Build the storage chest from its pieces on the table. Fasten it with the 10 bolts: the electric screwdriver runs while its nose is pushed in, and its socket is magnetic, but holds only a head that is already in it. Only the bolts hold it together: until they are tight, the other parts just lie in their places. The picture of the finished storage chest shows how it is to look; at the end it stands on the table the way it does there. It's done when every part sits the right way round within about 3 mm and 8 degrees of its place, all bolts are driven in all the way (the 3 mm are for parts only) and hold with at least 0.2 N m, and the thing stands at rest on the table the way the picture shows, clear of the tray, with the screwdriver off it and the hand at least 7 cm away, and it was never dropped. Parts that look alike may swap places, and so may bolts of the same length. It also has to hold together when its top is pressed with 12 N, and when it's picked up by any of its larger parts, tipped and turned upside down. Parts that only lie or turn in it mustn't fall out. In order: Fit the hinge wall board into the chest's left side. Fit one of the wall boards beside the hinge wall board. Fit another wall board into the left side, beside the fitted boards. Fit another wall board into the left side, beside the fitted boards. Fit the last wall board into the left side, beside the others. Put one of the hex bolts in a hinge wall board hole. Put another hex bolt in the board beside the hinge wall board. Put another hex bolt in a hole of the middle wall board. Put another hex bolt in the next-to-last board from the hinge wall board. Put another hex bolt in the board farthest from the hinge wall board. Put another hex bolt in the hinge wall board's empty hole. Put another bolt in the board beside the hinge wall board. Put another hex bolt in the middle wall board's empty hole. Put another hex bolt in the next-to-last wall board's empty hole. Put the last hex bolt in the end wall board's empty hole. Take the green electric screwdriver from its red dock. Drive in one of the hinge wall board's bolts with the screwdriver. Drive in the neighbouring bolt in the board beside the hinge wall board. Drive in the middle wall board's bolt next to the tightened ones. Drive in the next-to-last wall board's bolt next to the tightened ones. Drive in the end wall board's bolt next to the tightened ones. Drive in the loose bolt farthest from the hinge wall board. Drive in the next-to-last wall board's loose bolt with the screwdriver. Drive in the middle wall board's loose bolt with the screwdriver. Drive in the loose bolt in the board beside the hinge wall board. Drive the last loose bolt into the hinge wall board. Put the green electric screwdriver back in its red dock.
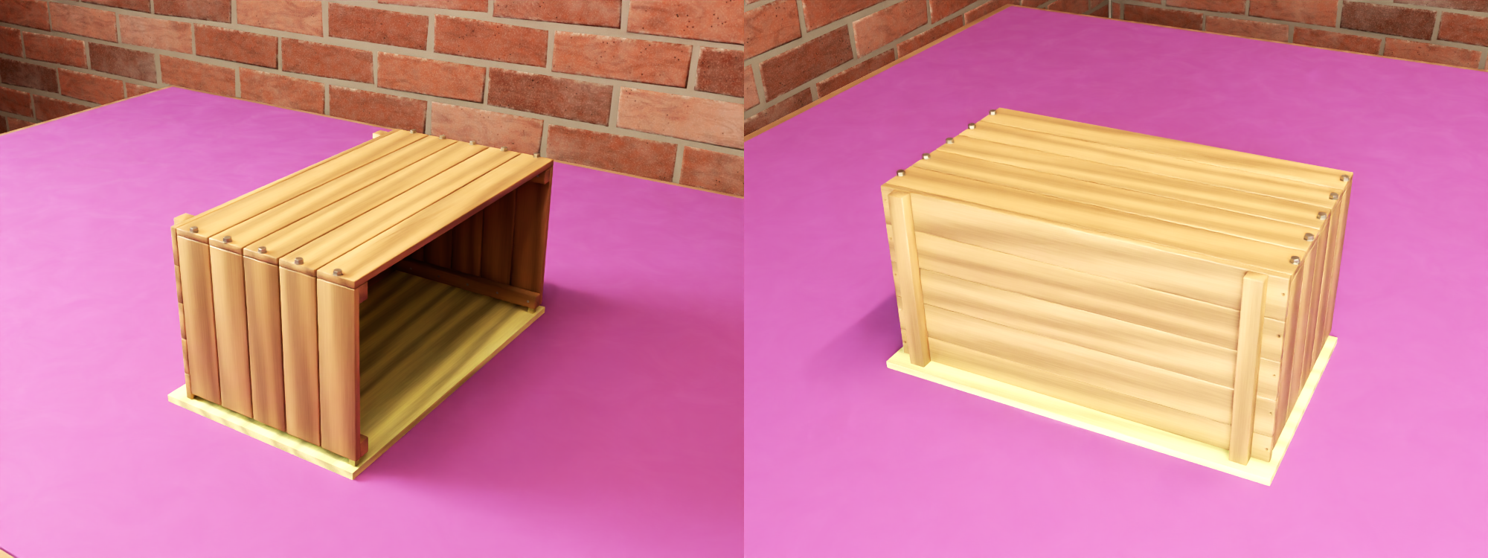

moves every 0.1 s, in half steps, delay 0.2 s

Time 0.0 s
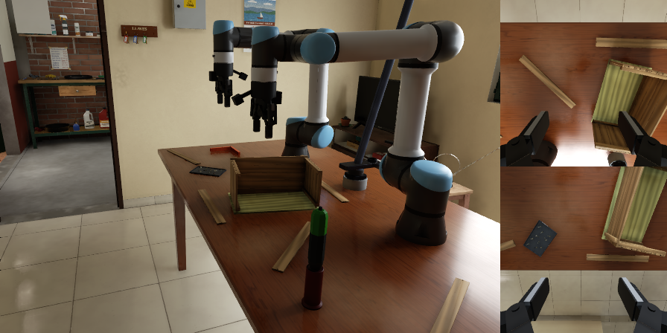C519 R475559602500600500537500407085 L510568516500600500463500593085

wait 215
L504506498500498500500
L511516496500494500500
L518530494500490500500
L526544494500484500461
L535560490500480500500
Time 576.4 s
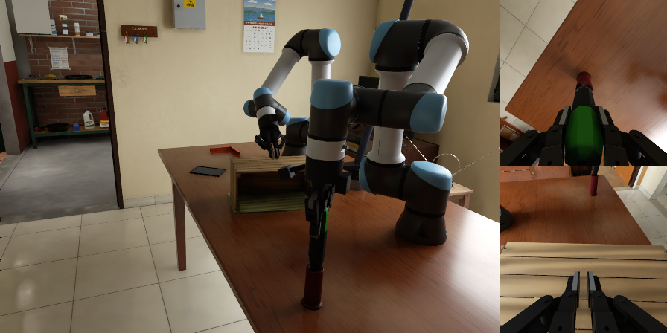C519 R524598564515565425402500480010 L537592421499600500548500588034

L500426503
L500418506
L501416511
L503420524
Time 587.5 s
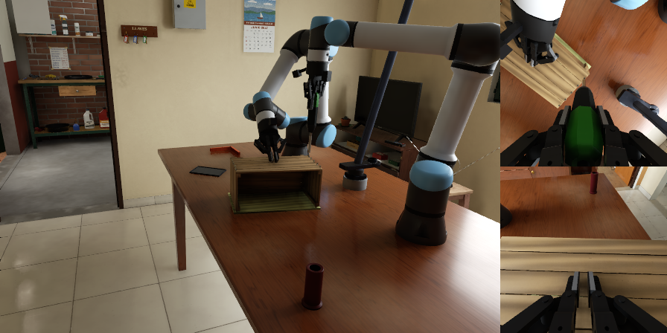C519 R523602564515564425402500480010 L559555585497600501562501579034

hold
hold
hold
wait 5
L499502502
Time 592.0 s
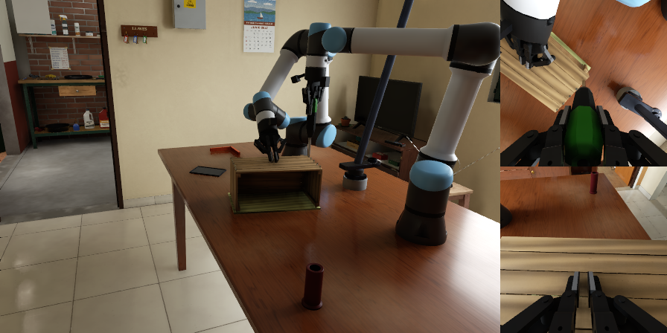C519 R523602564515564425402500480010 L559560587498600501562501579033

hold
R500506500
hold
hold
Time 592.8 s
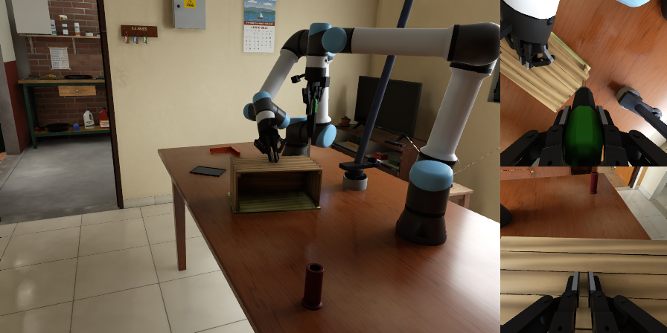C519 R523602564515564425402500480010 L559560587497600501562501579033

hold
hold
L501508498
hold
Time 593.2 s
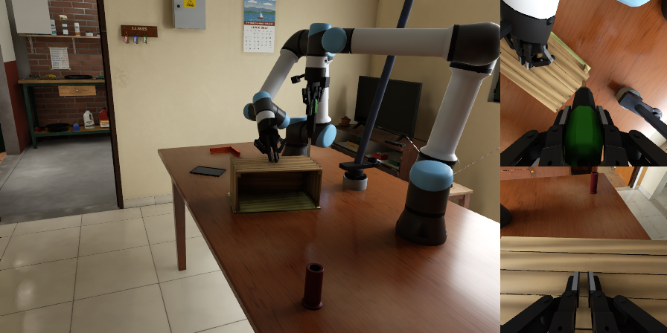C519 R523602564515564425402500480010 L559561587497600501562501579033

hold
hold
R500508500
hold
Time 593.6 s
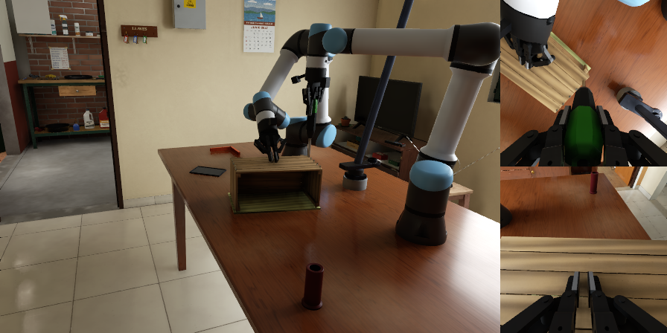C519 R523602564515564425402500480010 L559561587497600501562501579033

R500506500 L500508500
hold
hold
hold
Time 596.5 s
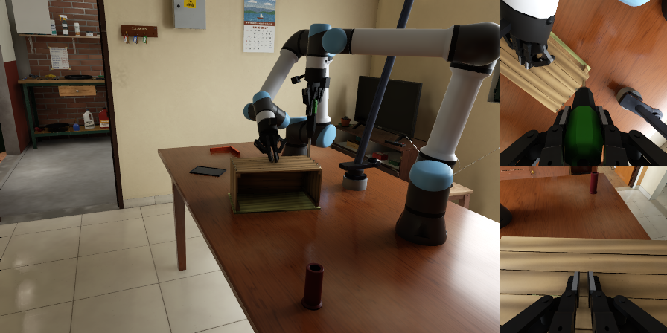C519 R523602564515564425402500480010 L559561587497600501562501579033

hold
hold
hold
hold
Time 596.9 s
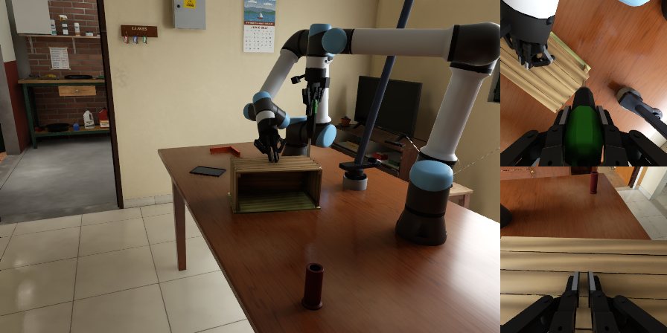C519 R523602564515564425402500480010 L559561587497600501562501579033

hold
hold
hold
hold
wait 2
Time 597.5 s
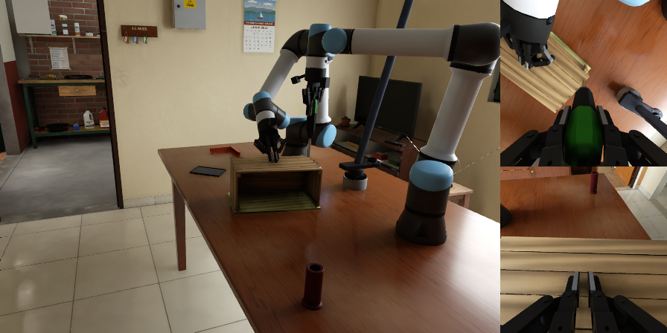C519 R523602564515564425402500480010 L559561587497600501562501579033

hold
hold
hold
L500504500
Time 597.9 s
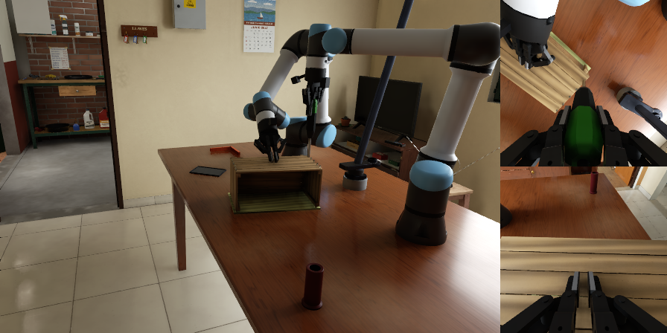C519 R523602564515564425402500480010 L559561587497600501562501579033

L500498500
L500490500
L501482498
L501476493
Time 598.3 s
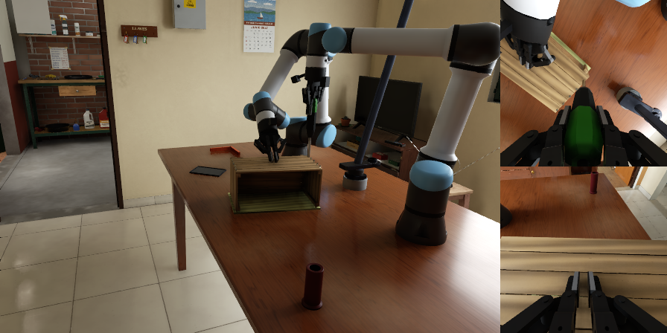C519 R523602564515564425402500480010 L559560587497600501562501579033

L502474486
L501484477
L503492469
L503498469
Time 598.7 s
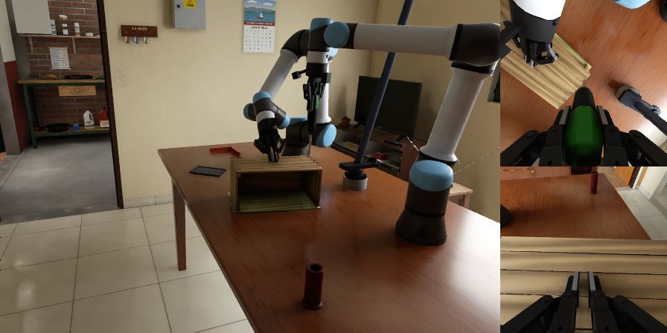C519 R523602564515564425402500480010 L559556583497600501562501579033

L502498476500500500500
L502500486
R500508500
hold
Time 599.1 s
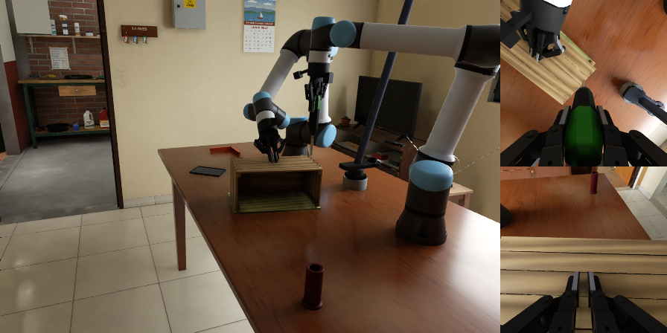C519 R523602564515564425402500480010 L560556578497600502562500578033

R500506500 L500496500
hold
hold
hold
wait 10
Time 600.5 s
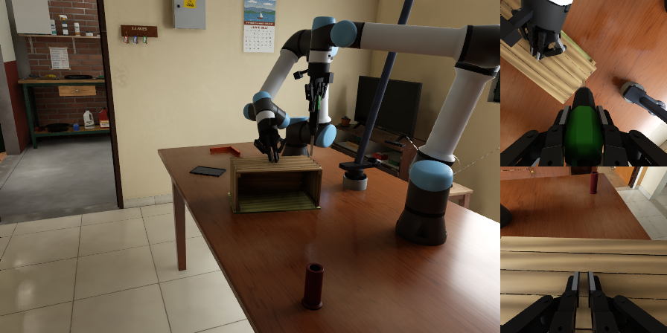C519 R523602564515564425402500480010 L560556578497600501562501579033

hold
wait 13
L502500501
L502506501
L502508501
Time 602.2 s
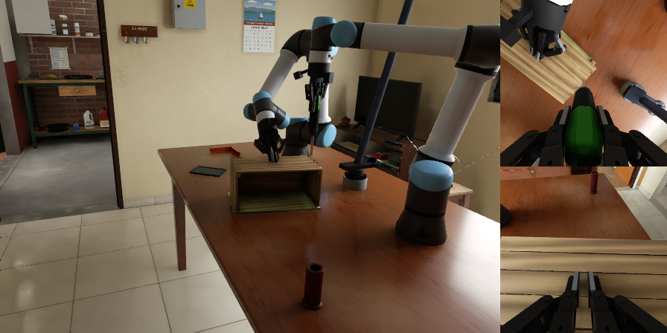C519 R523602564515564425402500480010 L560556578497600501562501579033

L503508500
L503508500
L502508501
L500510500
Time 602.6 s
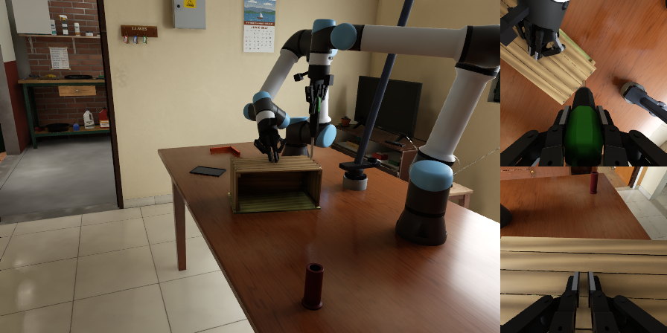C519 R523602564515564425402500480010 L560558578497600501562501579033

L500508500
hold
L500506500
L500506500
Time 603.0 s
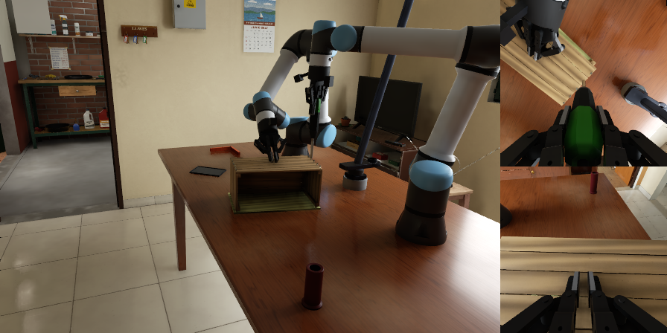C519 R523602564515564425402500480010 L560559578497600501562501579033

L500508500
hold
R500508500
L500506500
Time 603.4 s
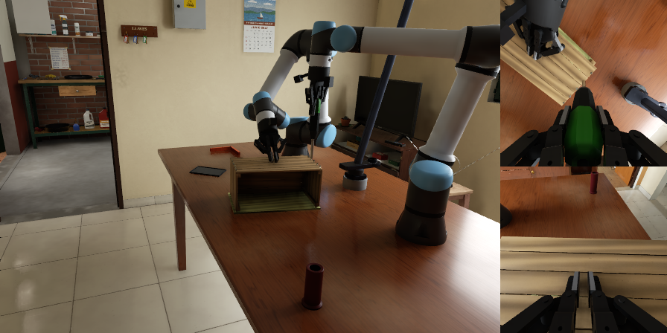C519 R523602564515564425402500480010 L560560578497600501562501579033

R500506500
L500508500
hold
hold
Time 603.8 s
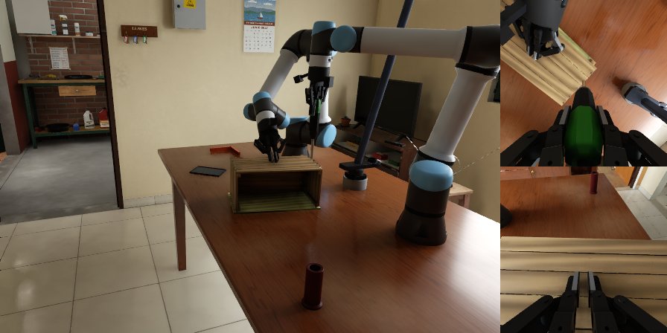C519 R523602564515564425402500480010 L560560578497600501562501579033

hold
L500508500
hold
hold
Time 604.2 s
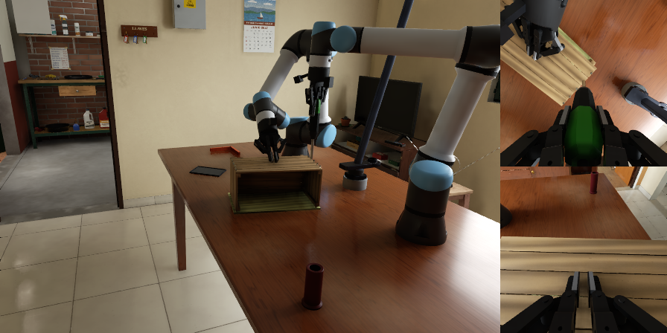C519 R523602564515564425402500480010 L560560578497600501562501579033

hold
L500508500
hold
hold
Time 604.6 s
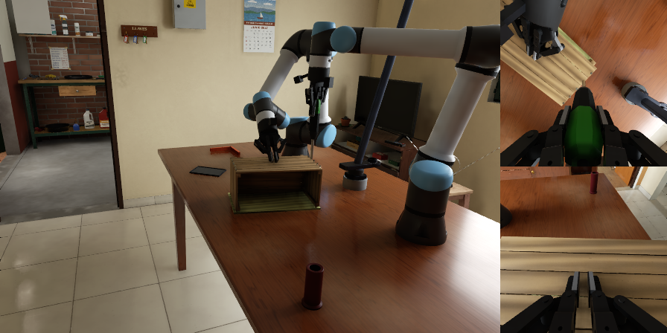C519 R523602564515564425402500480010 L560560578497600501562501579033

hold
L500508500
hold
hold
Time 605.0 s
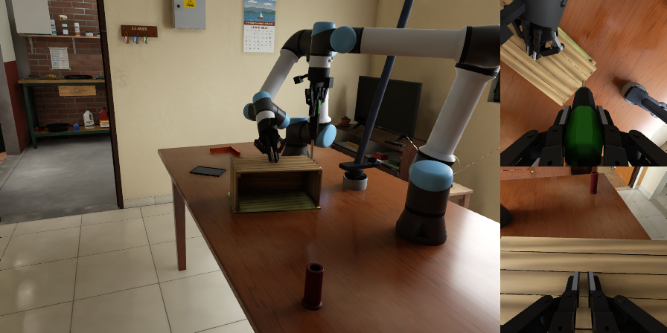C519 R523602564515564425402500480010 L560560578497600501562501579033

L500508500
hold
hold
hold
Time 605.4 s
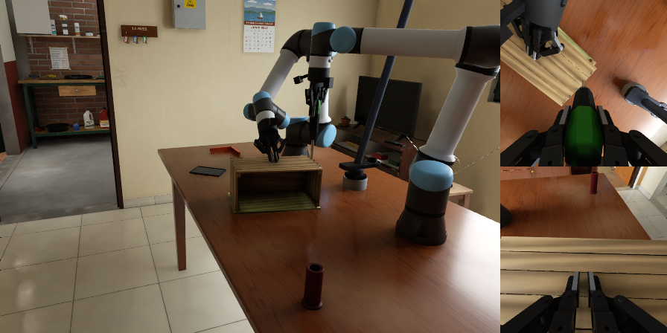C519 R523602564515564425402500480010 L560560578497600501562501579033

L500508500
hold
hold
L500508500
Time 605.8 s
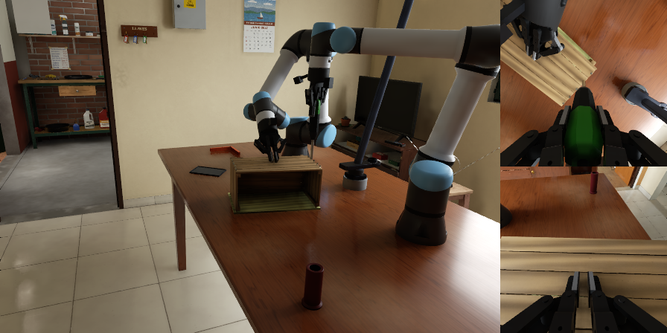C519 R523602564515564425402500480010 L560561578497600501562501579033

hold
hold
L500508500
hold
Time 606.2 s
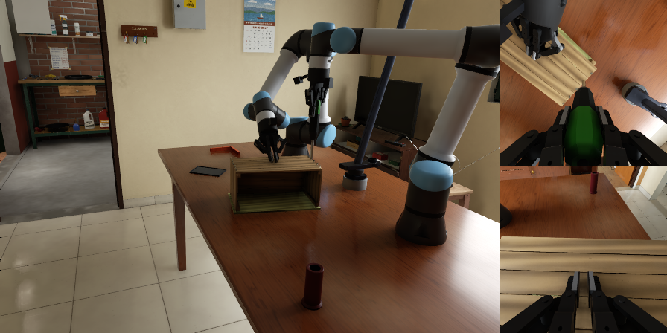C519 R523602564515564425402500480010 L560561578497600501562501579033

hold
L500508500
hold
hold
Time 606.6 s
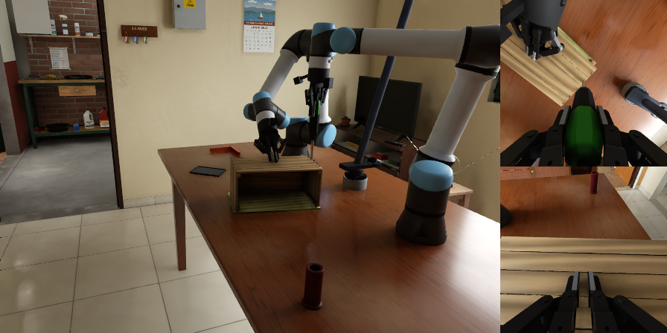C519 R523602564515564425402500480010 L560561578497600501562501579033

hold
L500508500
hold
hold
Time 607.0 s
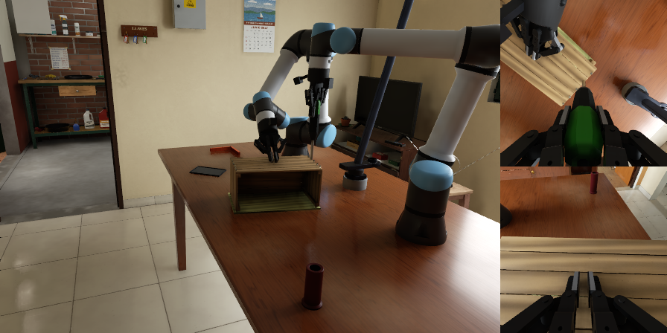C519 R523602564515564425402500480010 L560561578497600501562501579033

L500508500
hold
hold
hold
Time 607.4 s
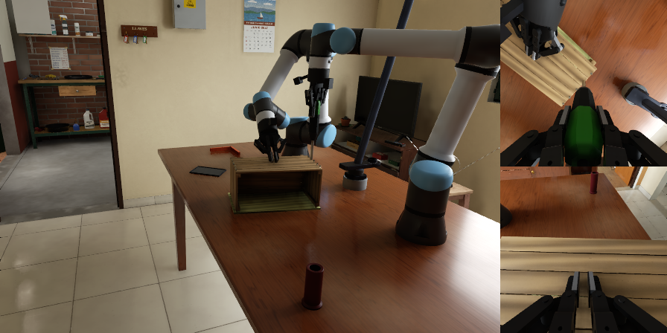C519 R523602564515564425402500480010 L560561578497600501562501579033

hold
hold
hold
hold
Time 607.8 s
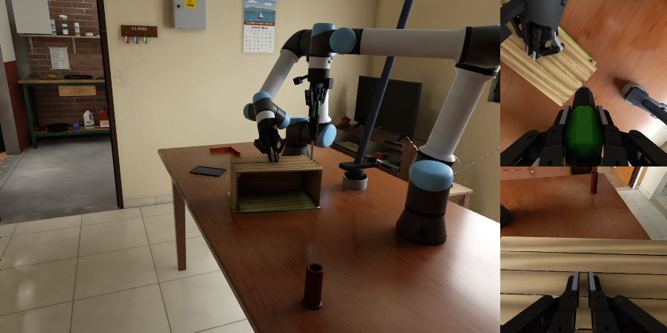C519 R523602564515564425402500480010 L560561578497600501562501579033

hold
hold
L502508501
hold
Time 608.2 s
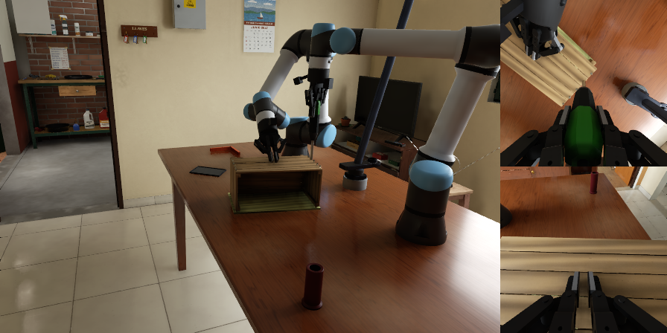C519 R523602564515564425402500480010 L560561578497600501562501579033

hold
R500508500
hold
R500506500
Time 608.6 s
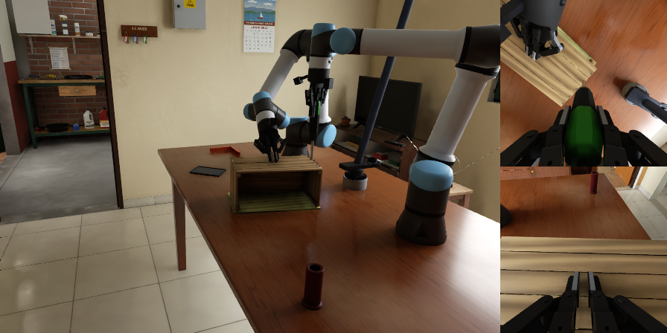C519 R523602564515564425402500480010 L560561579497600501562501579033

hold
hold
hold
hold
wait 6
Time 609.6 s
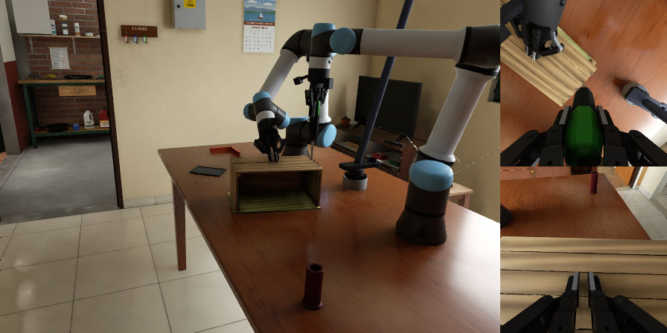C519 R523602564515564425402500480010 L560561579497600501562501579033

hold
hold
hold
hold
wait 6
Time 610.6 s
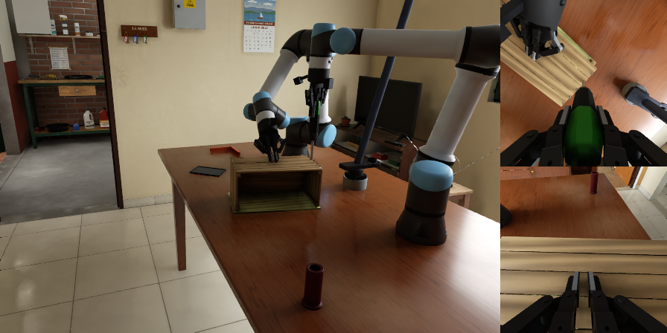C519 R523602564515564425402500480010 L560561579497600501562501579033

hold
hold
hold
hold
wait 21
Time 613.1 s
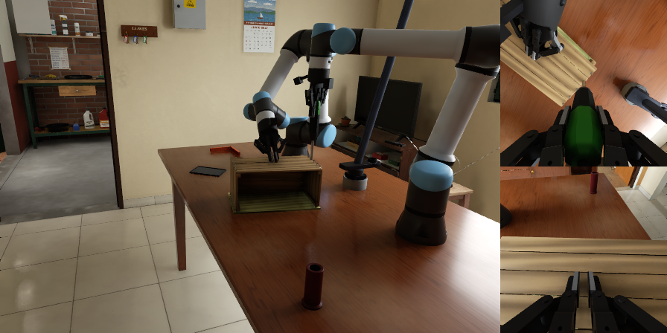C519 R523602564515564425402500480010 L560561579497600501562501579033

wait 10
L501504498
L501500498
L500490500
R500508500 L500480500
L501476496
R500506500 L500476487
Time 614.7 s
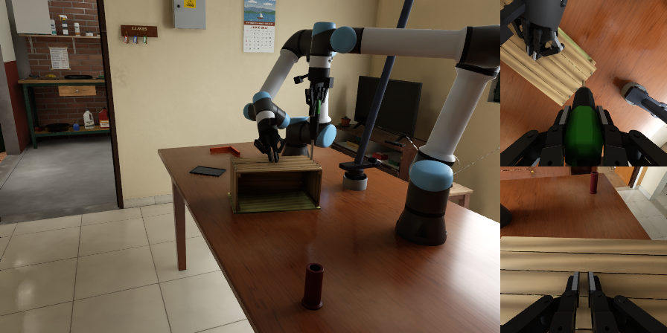C519 R523602564515564425402500480010 L560559578497600501562501579033

L501484477
L503492469
L503498469
L504498477
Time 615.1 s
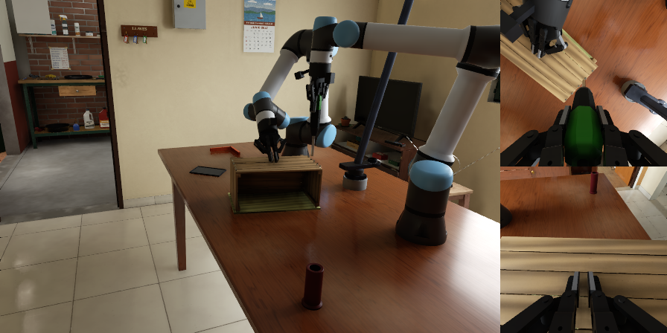C519 R523602564515564425402500480010 L560556575497600502562500578033

L503498487
hold
hold
hold
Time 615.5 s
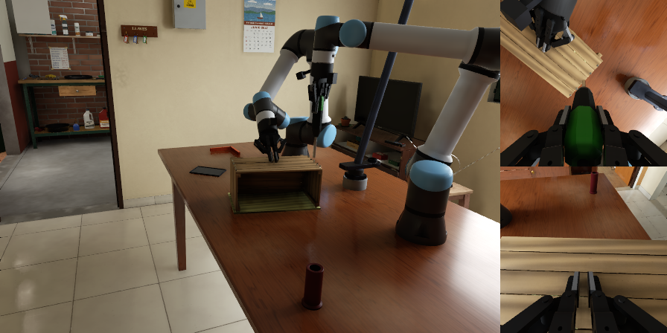C519 R523602564515564425402500480010 L561556570497600502562500579033

R500508500
hold
R500506500
hold
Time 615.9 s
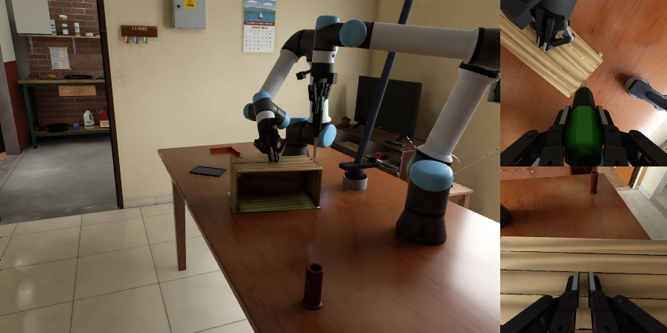C519 R523602564515564425402500480010 L561556570497600501562501579033

hold
hold
hold
hold
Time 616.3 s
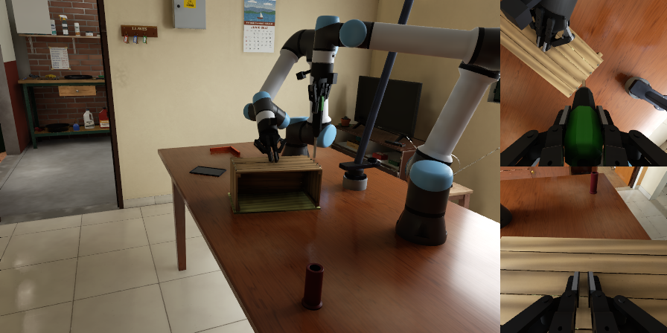C519 R523602564515564425402500480010 L561556570497600502562501579033

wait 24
L500500500
L501504498
L501506498
L501508498
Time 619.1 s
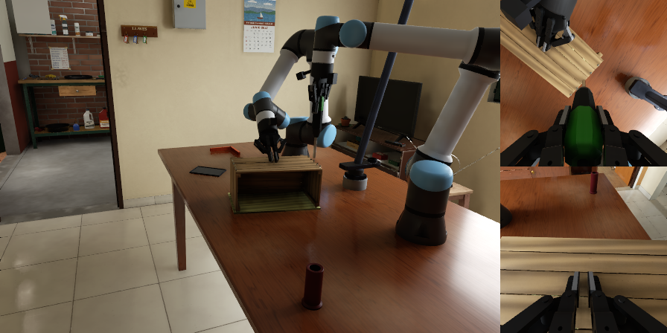C519 R523602564515564425402500480010 L561557570497600501562501579033

L500508500
L500508500
L500508500
L500508500
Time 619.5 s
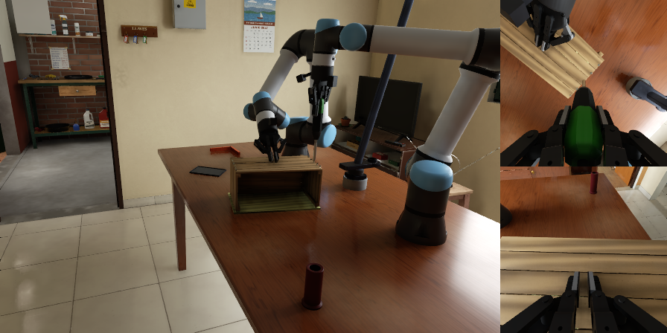C519 R523602564515564425402500480010 L561559570497600502562501579033

L500506500
hold
hold
L500506500
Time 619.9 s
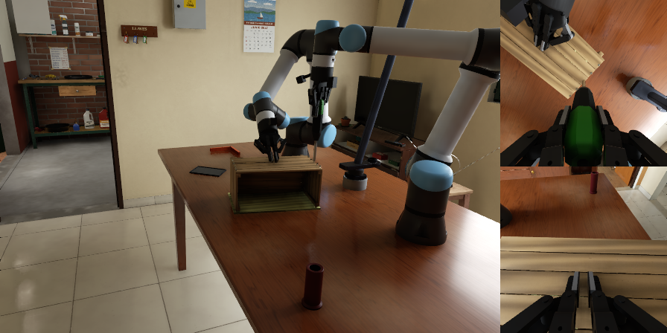C519 R523602564515564425402500480010 L561559570497600501562500579033

L500508500
hold
hold
L500506500
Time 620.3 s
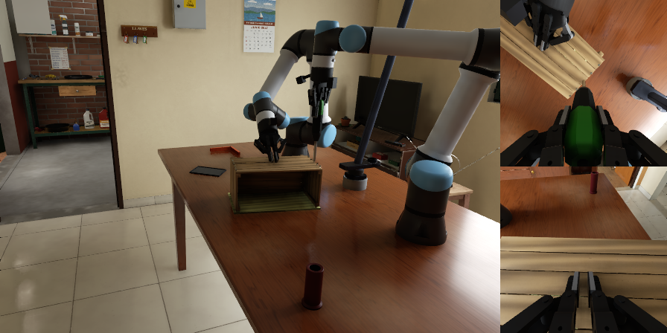C519 R523602564515564425402500480010 L561560570497600501562500579033

hold
hold
L500508500
R500508500
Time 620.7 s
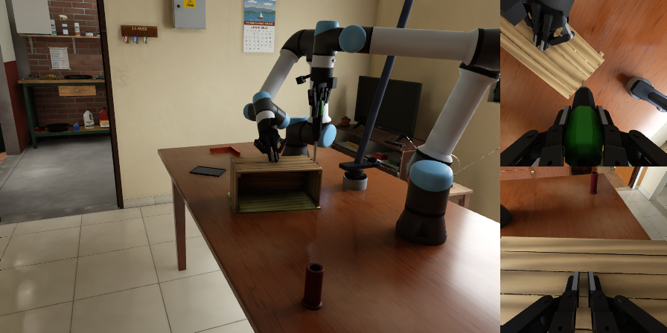C519 R523601564515564425402500480010 L561560570498600501562500579033

hold
hold
R500506500
hold
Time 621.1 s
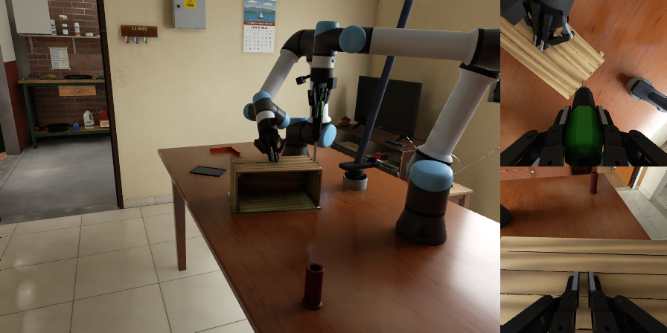C519 R523601564515564425402500480010 L561560570498600501562500579033

L500508500
hold
hold
hold
